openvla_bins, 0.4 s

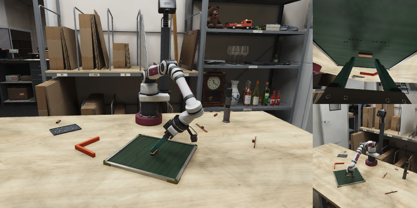R 1 183 907, -59 67 45, -41 23 -88, 61. Camera 1212, 2 -97 -25

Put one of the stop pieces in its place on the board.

128 142 131 128 128 128 195
